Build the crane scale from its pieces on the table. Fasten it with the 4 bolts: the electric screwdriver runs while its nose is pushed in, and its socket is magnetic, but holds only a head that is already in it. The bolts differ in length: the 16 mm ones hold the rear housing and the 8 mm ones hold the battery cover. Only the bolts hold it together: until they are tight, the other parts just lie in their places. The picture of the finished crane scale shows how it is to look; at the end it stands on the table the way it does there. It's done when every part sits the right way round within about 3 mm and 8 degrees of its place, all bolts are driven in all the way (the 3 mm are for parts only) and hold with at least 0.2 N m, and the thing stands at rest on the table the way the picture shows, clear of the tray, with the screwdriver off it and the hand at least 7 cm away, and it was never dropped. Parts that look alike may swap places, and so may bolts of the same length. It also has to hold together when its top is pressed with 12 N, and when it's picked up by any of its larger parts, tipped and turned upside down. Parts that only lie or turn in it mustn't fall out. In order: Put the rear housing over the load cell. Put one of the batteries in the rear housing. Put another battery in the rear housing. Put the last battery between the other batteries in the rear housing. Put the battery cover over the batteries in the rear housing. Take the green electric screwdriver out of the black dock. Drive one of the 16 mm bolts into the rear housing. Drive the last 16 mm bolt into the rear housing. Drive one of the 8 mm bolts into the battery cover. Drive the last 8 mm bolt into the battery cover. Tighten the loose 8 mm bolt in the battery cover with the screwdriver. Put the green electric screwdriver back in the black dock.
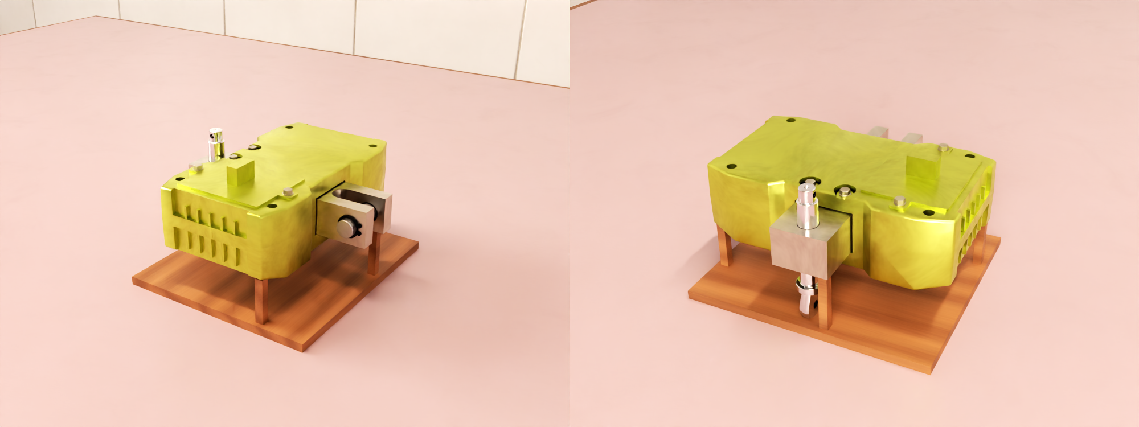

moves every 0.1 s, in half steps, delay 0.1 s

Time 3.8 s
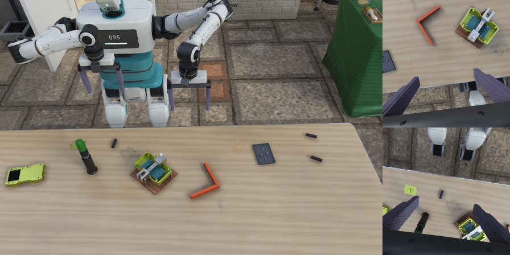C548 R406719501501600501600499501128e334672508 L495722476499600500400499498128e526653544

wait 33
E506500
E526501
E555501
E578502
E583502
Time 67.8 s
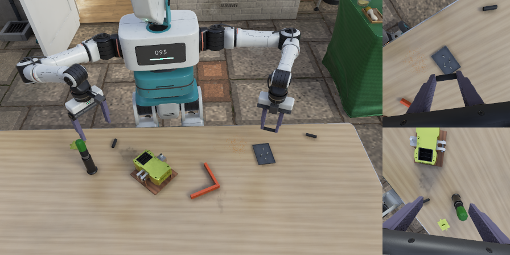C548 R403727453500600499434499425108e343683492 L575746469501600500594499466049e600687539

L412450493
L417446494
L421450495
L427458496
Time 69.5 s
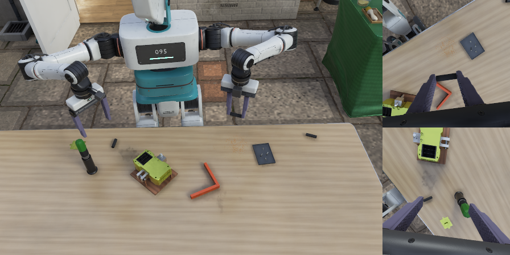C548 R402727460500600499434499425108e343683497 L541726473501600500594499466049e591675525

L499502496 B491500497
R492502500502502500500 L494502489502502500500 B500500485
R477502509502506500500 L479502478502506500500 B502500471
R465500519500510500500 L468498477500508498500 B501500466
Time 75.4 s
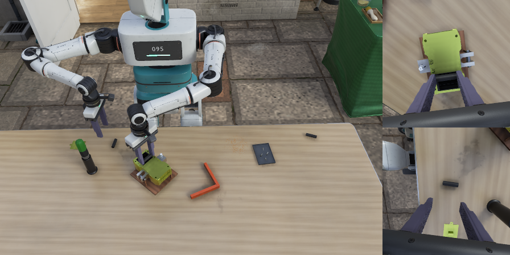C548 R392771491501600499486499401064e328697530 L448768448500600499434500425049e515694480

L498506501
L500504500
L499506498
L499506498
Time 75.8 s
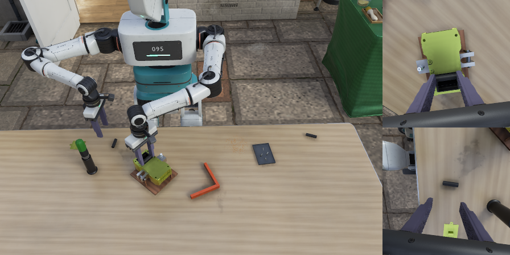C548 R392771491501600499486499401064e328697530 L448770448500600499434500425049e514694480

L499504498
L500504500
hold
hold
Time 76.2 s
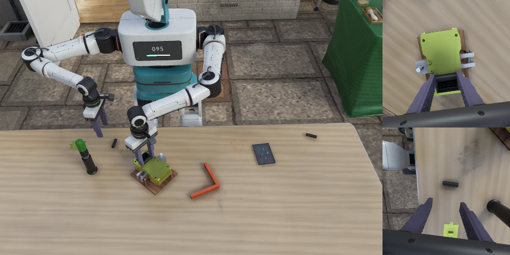C548 R392771491501600499486499401064e328697530 L448771448500600499434499425049e514695480

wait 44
L500500500500500500514
L500500500500500500505
hold
hold
hold
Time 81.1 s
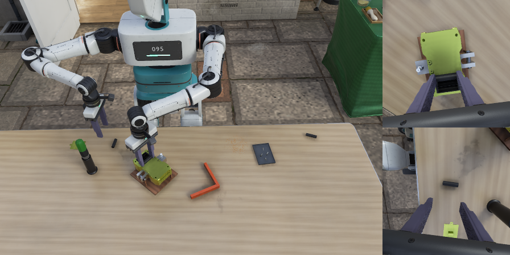C548 R392771491501600499486499401064e328697530 L448771448500600499434499425055e514695480

hold
R503502501 L500496500
R506508500 L499484498
R513518500 L504472501500498500500
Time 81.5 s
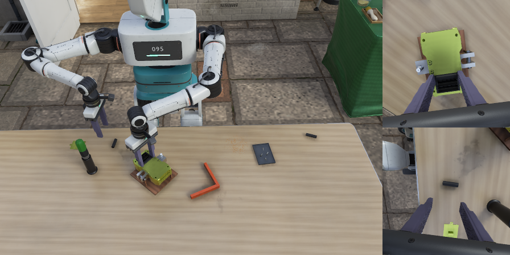C548 R392771491501600499486499401064e328697530 L448771448500600499434499425054e514695480

R523530501 L523460505500494500500
R532538502 L546460513500486500510
R537542503 L573480519500478500500e580476502
R532540502 L591500523500474500500
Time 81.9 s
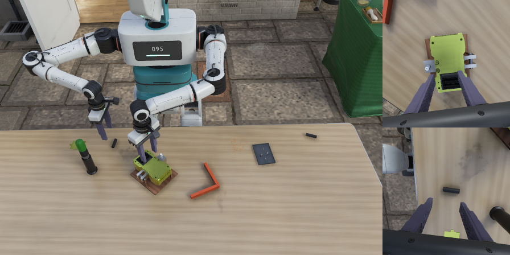C548 R397777491501600499486499401064e330700525 L453763449500600499438499421054e521690480

R523530501 L600508523503472501500
R515518500 L602510522503470501500
L602512524502470499500
L603512526501470497500
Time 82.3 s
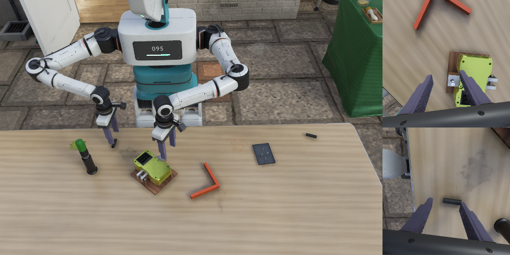C548 R402784492501600499486499401064e334704519 L474764454499600499456498410064e543689483

L601512529501470497500
L601510527502472499500
L601508527502472499500
L599506527502470499500
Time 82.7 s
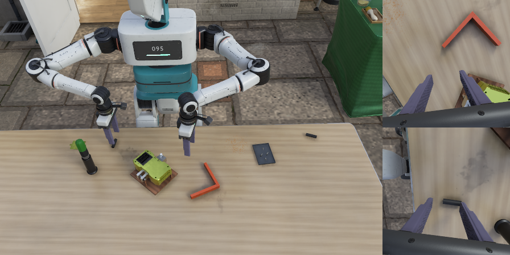C548 R402784492501600499486499401064e334704519 L496766460500600498478498403064e564690493

L596504526502470499500e571496564
L596506524502472499500
L598508524502472499500
L600510523501470497500
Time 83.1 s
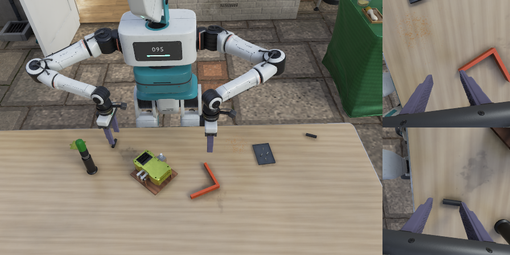C548 R402784492501600499486499401064e333705519 L518768466499600499500499400064e580690507

L600510525499470498500
L600508525500472500500e545500582
L601506527502472499500
L601508527501470497500
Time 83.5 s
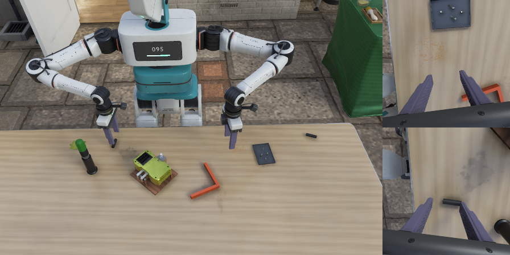C548 R402784492501600499486499401064e334704519 L540769472500600499523499403064e592691525

L601508527501470497500
L600506525500472500500
L598506525500472500500
L598508525499470498500
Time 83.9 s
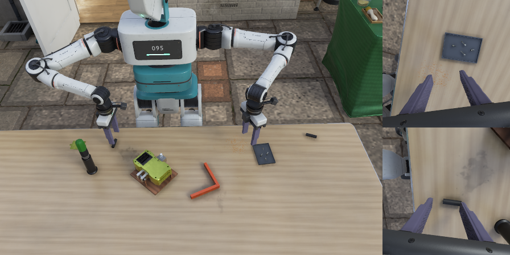C548 R402784492501600499486499401064e334704519 L562771478500600499544499410064e598692543

L600510525501470497500
L600512525502472499500
L598512525500472500500
L598512525499470498500
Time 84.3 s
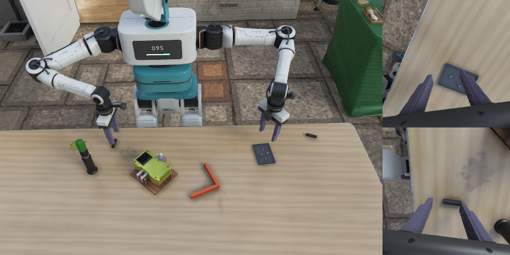C548 R402784492501600499486499401064e334704519 L584773483500600500563500422064e599693555

L598510524499470498500
L598508525499472498500
L601506529499472498500e499508517
L601506529499470498500
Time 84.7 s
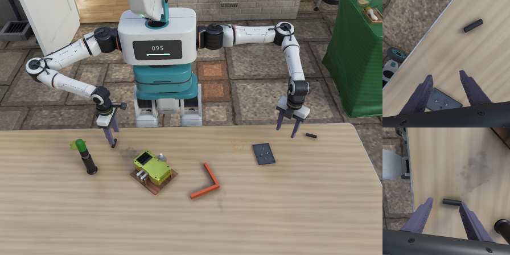C548 R402784492501600499486499401064e334704519 L606776489500600500579500438064e599693562

L601508527500470500500
L594514525500474500500
L579526519501478497500
L556530512501484497500
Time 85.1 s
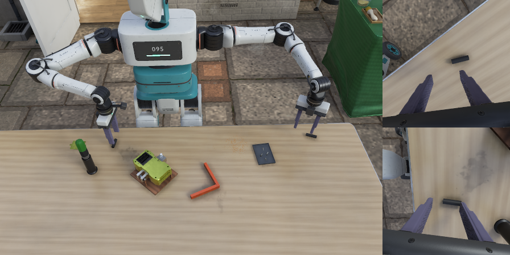C548 R402784492501600499486499401064e334704519 L628778495499600499590500457064e599694562

L526528502499492498500
L508522498
hold
L500502500
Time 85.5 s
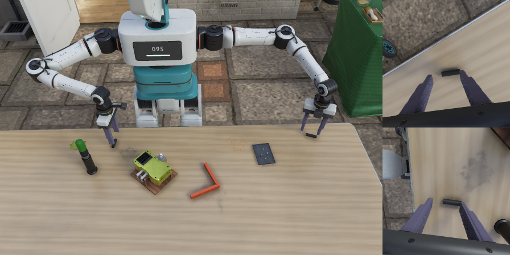C548 R402784492501600499486499401064e334704519 L635783496500600500593500464064e599694558

hold
hold
hold
hold
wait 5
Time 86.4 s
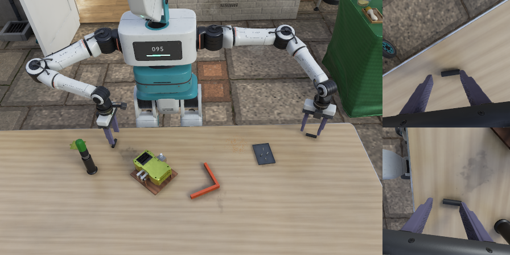C548 R402784492501600499486499401064e334704519 L635784496501600500593499464064e599694558

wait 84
R499502496
R499504490
R497512484
R496524482
R496528487
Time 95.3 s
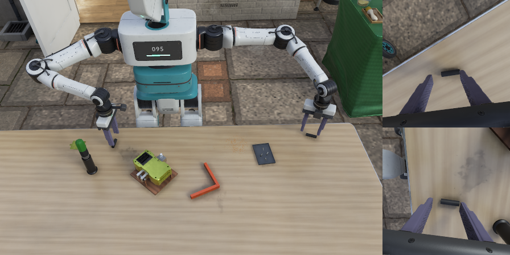C548 R402785490501600499486499401064e334705519 L635784496501600500593499464064e599694558

R498522492500500500500
R499512498
hold
hold
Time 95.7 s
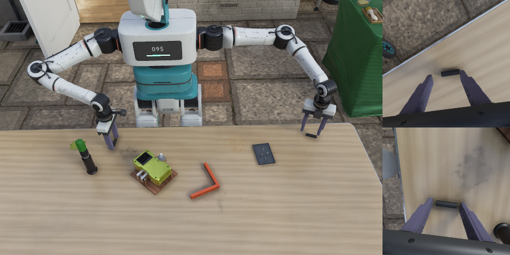C548 R401790488501600500486500401064e335707518 L635784496501600500593499464064e599694558

R499500498500500500481
hold
hold
hold
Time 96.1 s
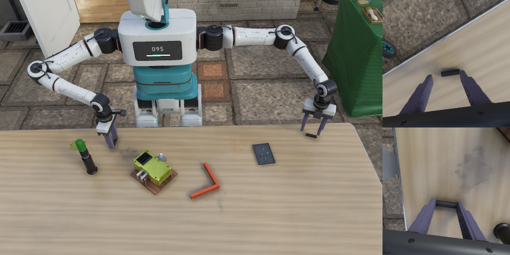C548 R401790488501600500486500401049e335707518 L635784496501600500593499464064e599694558

hold
R500500500500500500495
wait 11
R500498500
R502490499
R503476497
R506454494500504500500
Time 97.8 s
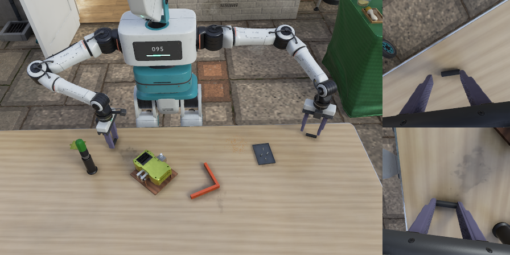C548 R402788487501600500486500401049e335706518 L635784496501600500593499464064e599694558

R515438487500508500500
R538438467500516500500
R561450449502524499500
R575460438503530501500
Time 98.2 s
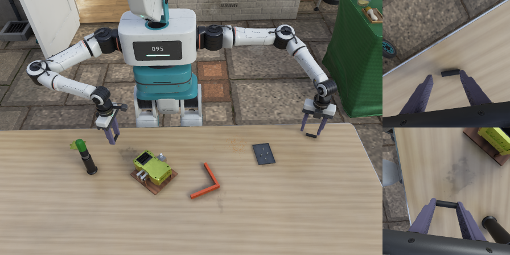C548 R408776482501600499476500403049e337703514 L635784496501600500593499464064e599694558

R580464435500532500500e573488420
R577468433498530501500
R574470435498530501500 L500500500
R576470434497530499500
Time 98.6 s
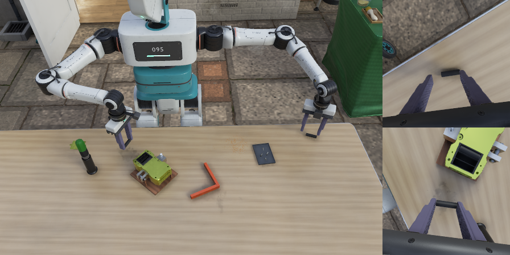C548 R425768468500600501454501411049e353701496 L635784496501600500593499464064e599695558

R574472435497530499500
R564488444497526499500
R547508458497520499500
R522522478497512499500
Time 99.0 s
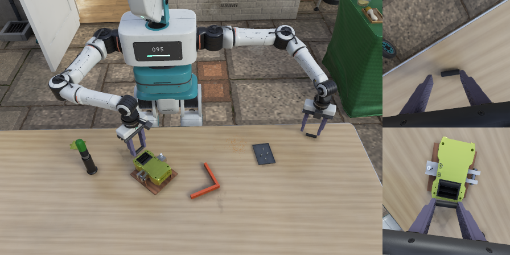C548 R440764455500600500437500423049e370700486 L635784496501600500593499464064e599695558

R505526496
R499518503
hold
R500500500
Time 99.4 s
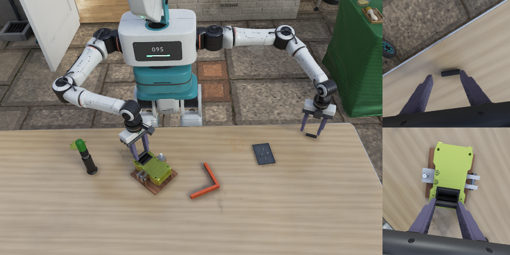C548 R441768454501600499434500425049e373702485 L635784496501600500593499464064e599695558

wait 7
R498504501
R497508499
R497508499
R498504501
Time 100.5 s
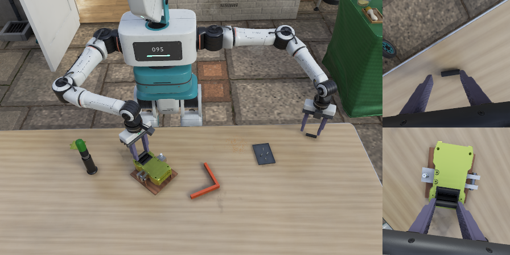C548 R441769454501600499434500425049e373702485 L635784496501600500593499464064e599695558

R499504503
R501506502
R500506500
R499506498
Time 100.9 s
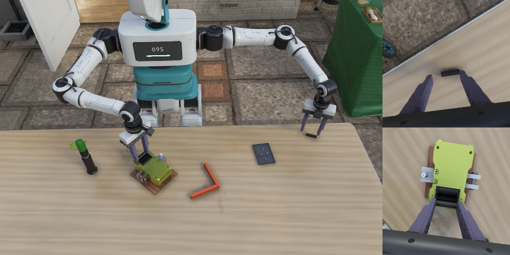C548 R441770454501600499434500425049e372703485 L635784496501600500593499464064e599695558

R499504498
R500504500
R503504501
R503504501
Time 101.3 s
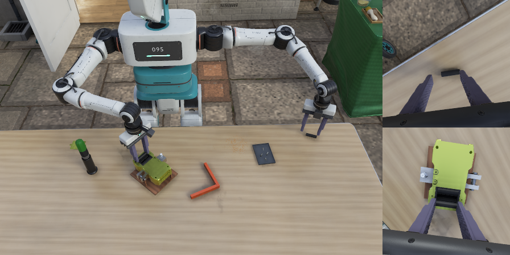C548 R441771454501600499434500425049e372703485 L635784496501600500593499464064e599695558

hold
hold
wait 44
R500500500500500500515 L502500499
R500500500500500500505 L510502497
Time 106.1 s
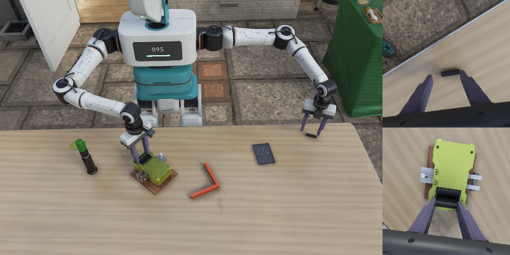C548 R441772454501600499434500425049e373703485 L635784496501600500593499464064e599695558

L513508494
L513520494
L510524497
L506520498
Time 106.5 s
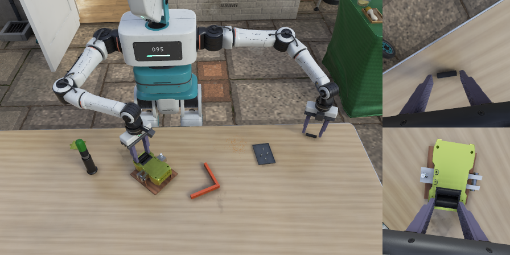C548 R441772454501600499434500425054e373703485 L638787495500600500593500464064e599695555

L500512500
L500506500
L500502500
hold
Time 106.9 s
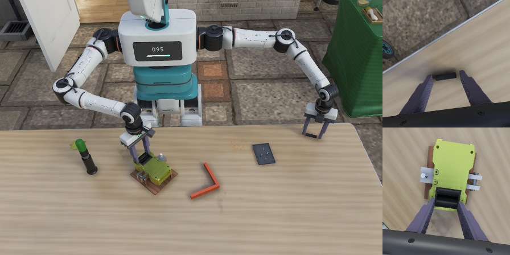C548 R441772454501600499434500425054e373703485 L638789495501600500593499464064e599696553

L500500500500498500481
hold
hold
hold
hold
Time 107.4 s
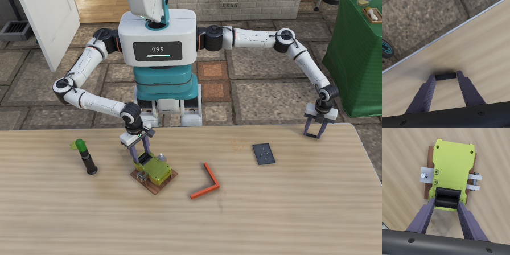C548 R441772454501600499434500425054e373703485 L638789495500600500594499465048e599696553

hold
L500500500500500500496
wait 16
R501496502 L500496500
R501486502 L498486501
R493474504500502500472 L493470498500502500500
R476462512500508500500 L486450494500504500500
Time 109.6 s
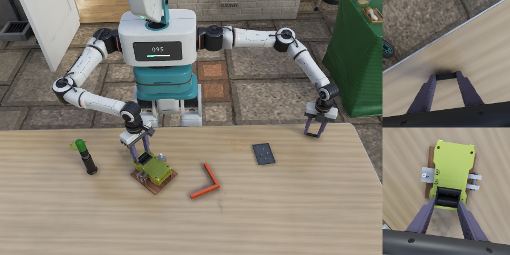C548 R441769454501600499434500425054e373703485 L638787495501600500594499465048e599696554

R454466519500514500500 L468444491502510499500
R429488529500522500500 L436460485500518500500
R413510536500528500500 L410480480500524500500
R408518540503530501500 L397490480501528502500
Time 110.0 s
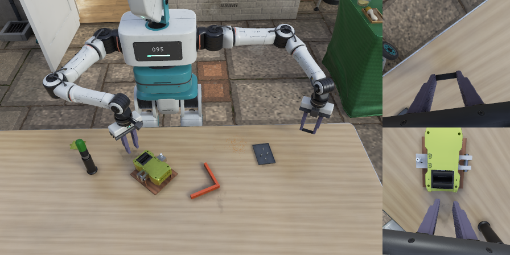C548 R429765459501600499424500435026e363700489 L628777492501600499589498455048e599694559

R407516538503530501500 L397494480501528502500
R405518537503530501500 L403492480501528502500
R402518535500530500500 L405490480501528502500
R406516534500530500500 L403490478501528502500
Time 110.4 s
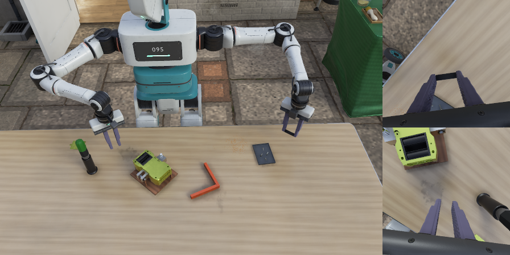C548 R408769467500600499411500454026e345702503 L606775488501600499578498437048e599694561

R408516533503530501500e445488578 L403492478501528502500
R409518537503530501500 L401492479501528502500
R408520542500530500500 L401492479501528502500
R408522542500530500500 L404492480500528500500
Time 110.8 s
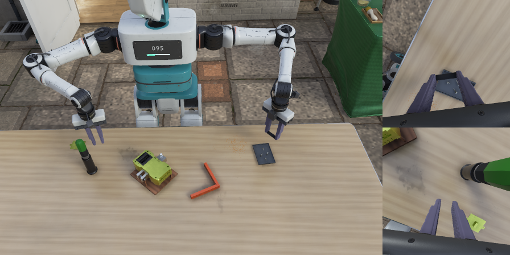C548 R388772475500600499403500476026e332700522 L584773483501600499562499422048e599693556

R408520540501530502500 L403490478500528500500
R403518539501528502500 L400488477501528502500
R408522535500526500500 L400490475501528502500
R427530527500524500500 L399492473501528502500e483500426
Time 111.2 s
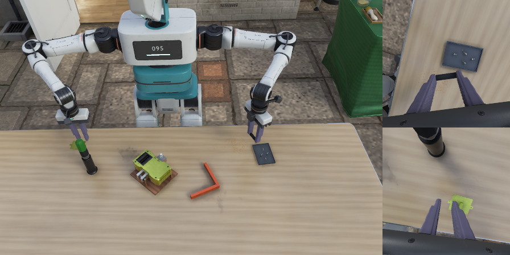C548 R367777484500600499400500498026e324696543 L562771478501600499544499410048e598695545

R449534518503516501500e497498530 L399496473500528500500
R473532507501508502500 L400496477500528500500e473498421
R490524503e501510502 L402492481501528502500
R498510501 L402490476499528503500e461490422
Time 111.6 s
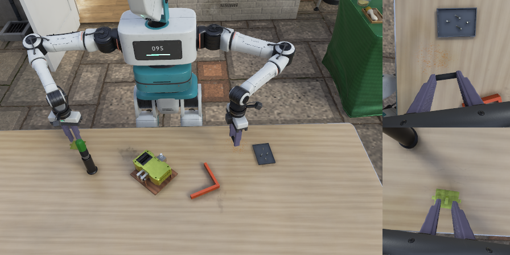C548 R358784487500600499400500508026e323694551 L540769473501600499523499403048e593696528

Re500506500 L402496476500528500500
L399492473498528501500e445494419
Re501508502 L400492477501528502500
L402488476499528503500e436492430
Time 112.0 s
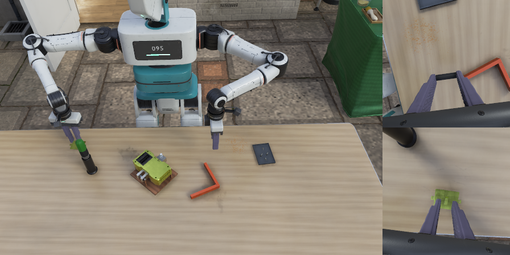C548 R357784487499600499400499508026e323694551 L518768467501600499502499400048e582695510

L404492480500528500500
L403488478498526501500
L401492479499526503500
L401492479499528503500
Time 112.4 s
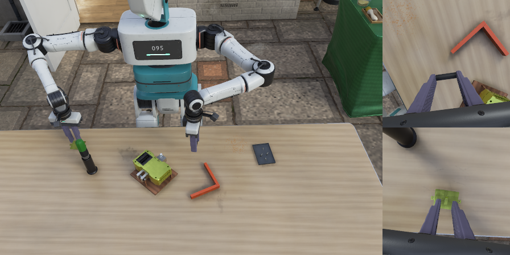C548 R357785488499600499400499508026e323694551 L497766463501600499481499402048e567694495

L401492479500528500500
L400492477498528501500
L400490477499528503500
L403486478499528503500
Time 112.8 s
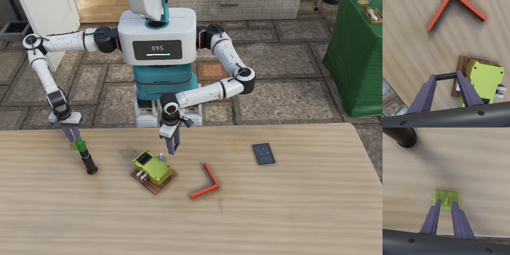C548 R357785488499600499400499508026e323694551 L474764458500600500460500408048e547694484

L405486478498528501500
L405488473498528501500
L412496473498526501500
L427514481498522501500
